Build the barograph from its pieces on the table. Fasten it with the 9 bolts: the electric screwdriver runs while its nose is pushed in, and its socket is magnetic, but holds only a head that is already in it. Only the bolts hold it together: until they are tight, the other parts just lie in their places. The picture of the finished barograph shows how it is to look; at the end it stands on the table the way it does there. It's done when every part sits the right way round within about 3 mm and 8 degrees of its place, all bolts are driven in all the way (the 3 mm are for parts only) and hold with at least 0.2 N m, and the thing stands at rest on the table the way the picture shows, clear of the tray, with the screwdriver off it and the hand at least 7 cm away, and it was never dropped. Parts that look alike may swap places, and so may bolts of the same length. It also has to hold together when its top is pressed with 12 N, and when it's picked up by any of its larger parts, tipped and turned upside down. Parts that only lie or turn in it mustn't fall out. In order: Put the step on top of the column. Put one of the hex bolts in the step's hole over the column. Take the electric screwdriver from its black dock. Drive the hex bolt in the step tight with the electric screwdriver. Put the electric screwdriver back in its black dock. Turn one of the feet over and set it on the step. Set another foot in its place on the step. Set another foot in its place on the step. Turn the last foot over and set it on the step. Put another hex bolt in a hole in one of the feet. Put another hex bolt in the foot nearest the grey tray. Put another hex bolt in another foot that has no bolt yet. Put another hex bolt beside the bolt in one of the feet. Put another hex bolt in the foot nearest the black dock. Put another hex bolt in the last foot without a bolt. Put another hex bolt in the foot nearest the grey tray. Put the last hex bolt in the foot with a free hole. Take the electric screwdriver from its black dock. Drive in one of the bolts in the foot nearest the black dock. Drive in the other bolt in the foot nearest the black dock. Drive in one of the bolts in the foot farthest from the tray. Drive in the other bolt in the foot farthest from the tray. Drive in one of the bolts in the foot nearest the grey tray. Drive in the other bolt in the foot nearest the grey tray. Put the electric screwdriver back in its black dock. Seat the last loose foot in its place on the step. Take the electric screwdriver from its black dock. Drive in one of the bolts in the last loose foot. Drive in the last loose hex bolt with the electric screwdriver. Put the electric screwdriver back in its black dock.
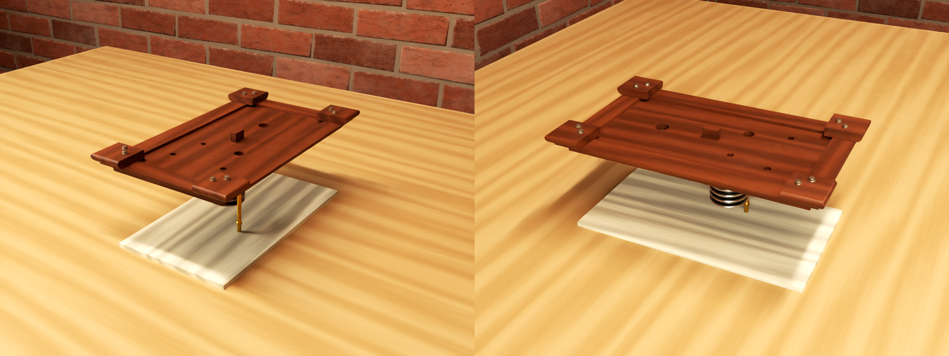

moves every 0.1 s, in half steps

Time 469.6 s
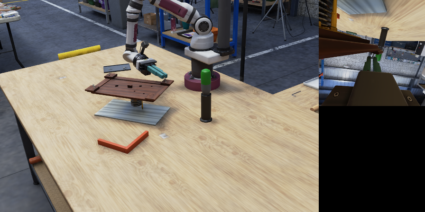C527 R495636572559513421579511561006

hold
hold
hold
hold
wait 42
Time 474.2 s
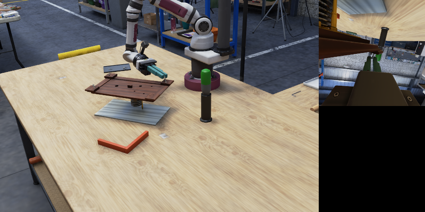C527 R495636572559513420579511561006

hold
hold
hold
hold
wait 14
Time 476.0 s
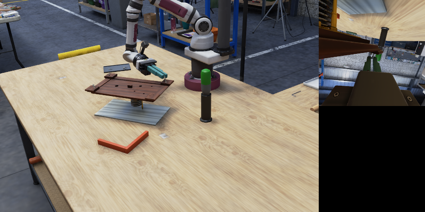C527 R495636572559513420579511561006

hold
hold
hold
hold
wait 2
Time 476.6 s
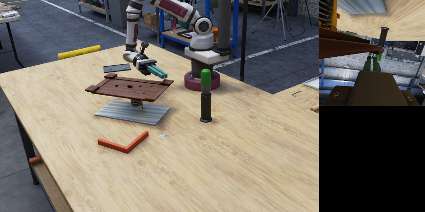C527 R495636572559513420579511561006

hold
hold
hold
hold
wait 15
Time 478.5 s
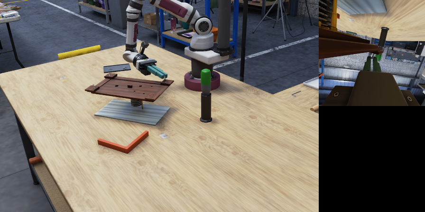C527 R495636572559513420579511561006

hold
R502500499
R503486501
R497472504500500504500
R481470507497504515500
